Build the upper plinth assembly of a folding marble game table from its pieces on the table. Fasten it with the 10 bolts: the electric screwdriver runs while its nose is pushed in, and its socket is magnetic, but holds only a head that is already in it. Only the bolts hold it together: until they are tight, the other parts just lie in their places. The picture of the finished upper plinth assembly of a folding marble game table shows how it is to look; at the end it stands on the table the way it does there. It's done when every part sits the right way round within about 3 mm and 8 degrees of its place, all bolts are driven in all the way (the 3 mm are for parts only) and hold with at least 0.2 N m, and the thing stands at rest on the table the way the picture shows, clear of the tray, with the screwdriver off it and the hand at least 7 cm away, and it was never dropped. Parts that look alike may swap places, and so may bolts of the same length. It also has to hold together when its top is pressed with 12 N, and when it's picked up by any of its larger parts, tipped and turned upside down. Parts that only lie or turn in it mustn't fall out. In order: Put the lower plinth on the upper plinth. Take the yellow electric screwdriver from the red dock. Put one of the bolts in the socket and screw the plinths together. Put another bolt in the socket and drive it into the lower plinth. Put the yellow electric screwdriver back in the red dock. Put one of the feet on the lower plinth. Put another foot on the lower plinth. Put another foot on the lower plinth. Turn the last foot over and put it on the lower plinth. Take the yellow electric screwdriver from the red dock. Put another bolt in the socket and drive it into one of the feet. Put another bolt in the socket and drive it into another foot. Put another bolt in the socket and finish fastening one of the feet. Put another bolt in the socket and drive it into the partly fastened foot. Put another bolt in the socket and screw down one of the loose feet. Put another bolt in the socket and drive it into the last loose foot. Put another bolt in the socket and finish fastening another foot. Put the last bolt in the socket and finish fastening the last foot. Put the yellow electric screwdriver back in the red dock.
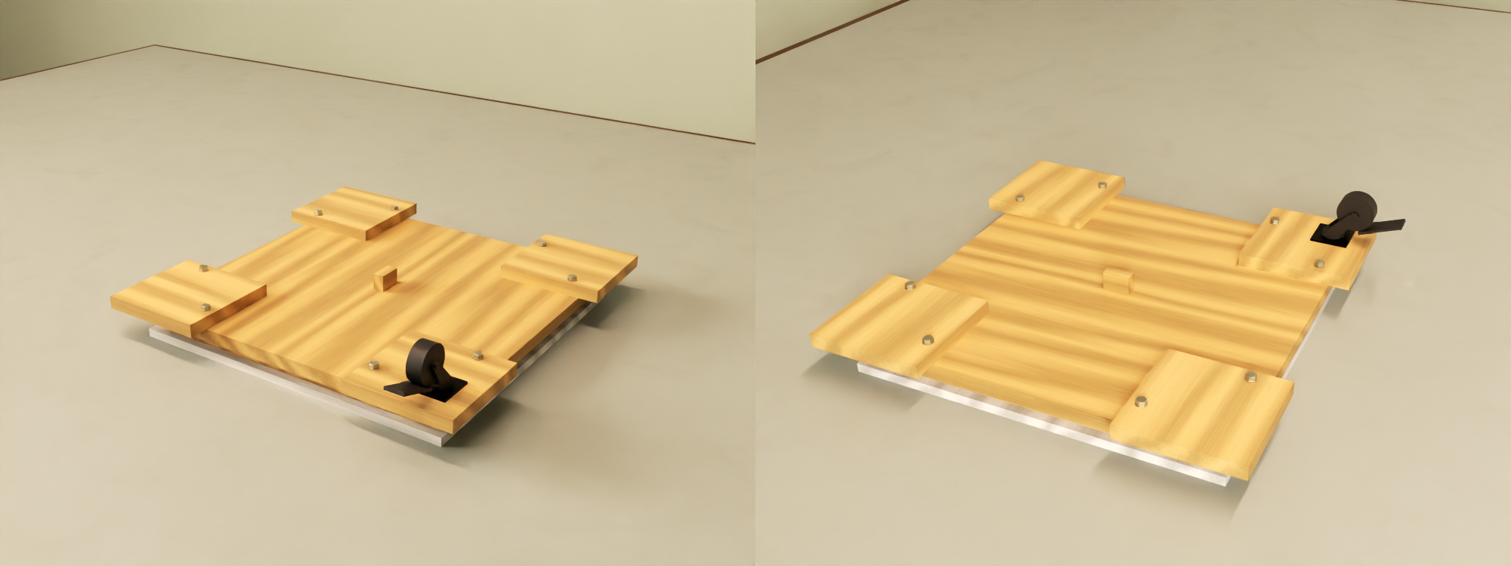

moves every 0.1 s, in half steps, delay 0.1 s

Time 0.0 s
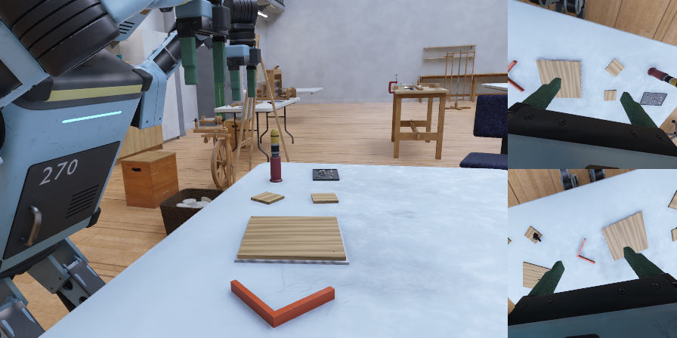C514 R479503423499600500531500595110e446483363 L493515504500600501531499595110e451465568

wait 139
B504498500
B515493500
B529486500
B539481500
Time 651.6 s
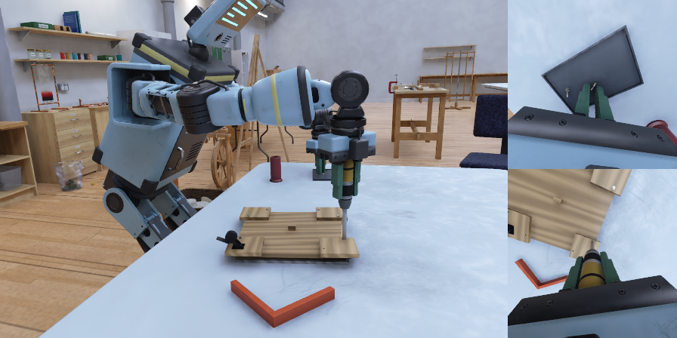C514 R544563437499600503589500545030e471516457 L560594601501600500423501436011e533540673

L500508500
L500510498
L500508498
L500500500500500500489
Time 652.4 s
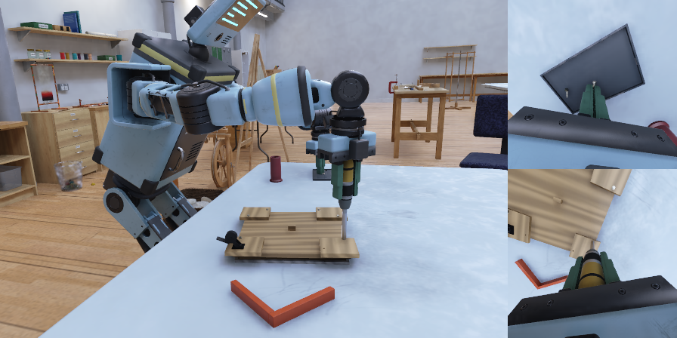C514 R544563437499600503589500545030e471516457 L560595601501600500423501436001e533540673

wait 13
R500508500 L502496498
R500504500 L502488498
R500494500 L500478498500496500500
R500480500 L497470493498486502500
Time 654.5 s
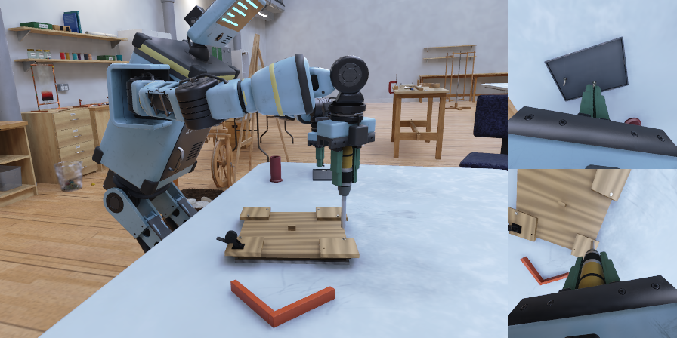C514 R544555439499600504588499547030e471513456 L558586597499600497444497418001e534539672

R482460566513480496500 L483490463490412513500
R479466588517474494500 L483492461490410513500
R477468604520472491500 L485490464490410515500
R472470609520470489500 L485490464491410519500e497514490
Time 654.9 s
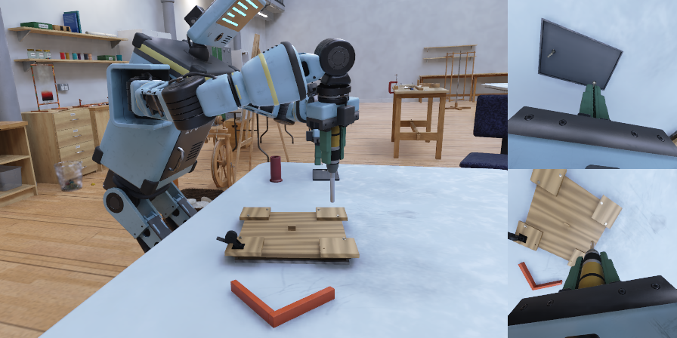C514 R540546455503599514579490560030e466513452 L555584590495599487505487401001e533542669

R472472609520470489500 L483490463493410523500
R475474607520470489500 L483490465493410523500
R475474606520470487500 L483490465494412525500
R471472607520470485500 L483490463494412529500
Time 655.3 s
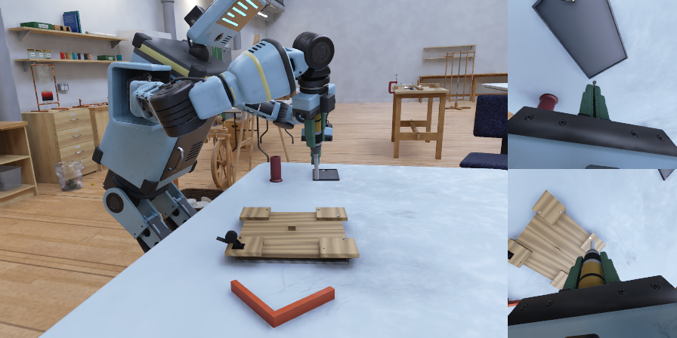C514 R534541478507596528563474573030e460515450 L551581582492597476567488427001e533546667

R468472609519472482500 L483490461495412532500
R472472611519472482500 L481490461497412534500
R475474606519472482500e502506502 L483488463497416534500
R476478600516474484500 L483490463497416538500
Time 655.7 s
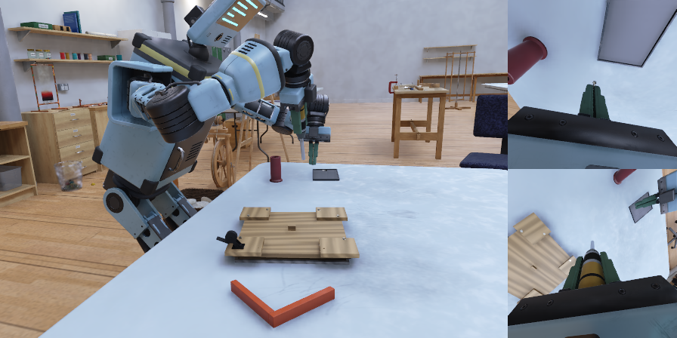C514 R528535501511590542542457580030e458518449 L547579574488593466598507483001e531551663

R480488584514480486500 L483490463498416540500
R488502567510486489500 L483490463500418542500
R495508546507492493500 L483486463500420544500
R501510524505496497500 L483486463499420546500
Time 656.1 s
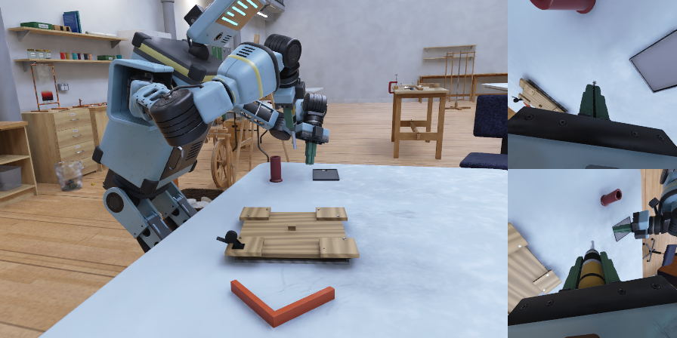C514 R525534517513585551527448581030e460520450 L544576566485589456584535542001e529556658

R503510510 L483488463501420549500e491522479
L483488463503422551500
L483488463503424553500
L483488463502426555500
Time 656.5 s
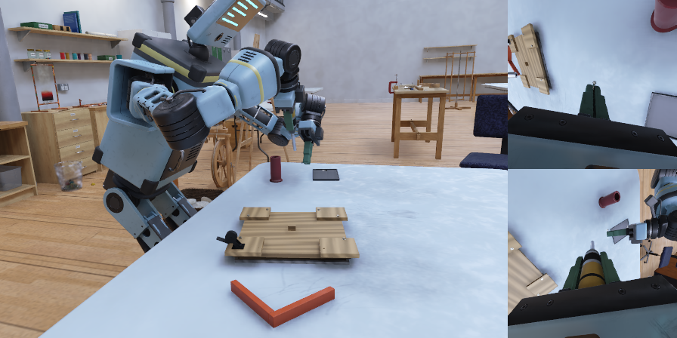C514 R525536519514584552526446580030e461522451 L540574558482583447530556577001e527561653

L483488463504428557500
L481490463504428559500
L481490463505430561500
L483488463505432563500
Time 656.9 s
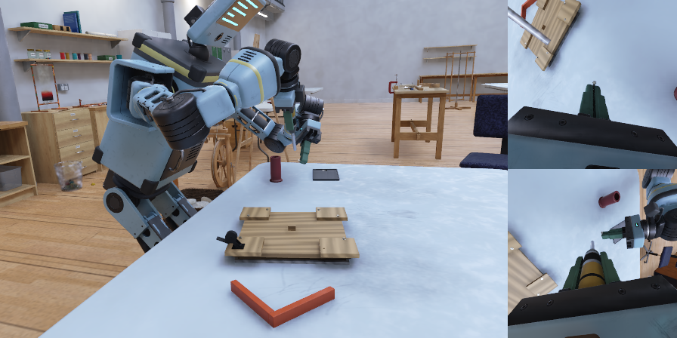C514 R525535519514584552526446580030e461522451 L536571550479576438463552577001e523567647

L485488464505434563500
L485488465505438561500
L484486469506446555500
L488484474506458545500
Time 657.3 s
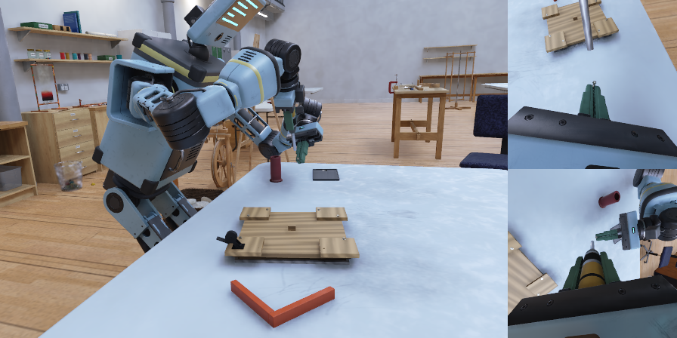C514 R525535519514584552526446580030e461522451 L533568542477568430415520548001e517572639

L491484479504470531500
L494488483502482516500
L497492492501492508500
L499496496
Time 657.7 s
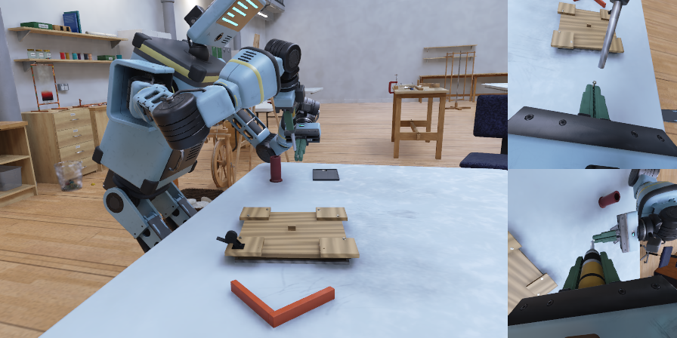C514 R525535519514584552526446580030e461522451 L531565538477565427405501530001e514574634

hold
hold
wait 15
R502502502
R507512509
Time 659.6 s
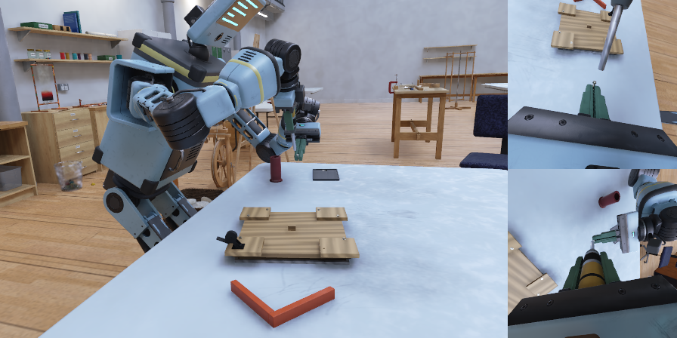C514 R525535519514584552526446580030e461522451 L531565537477565427405500530001e514574633

R510520514
R508518511
R505512507 L500498502
R501506504
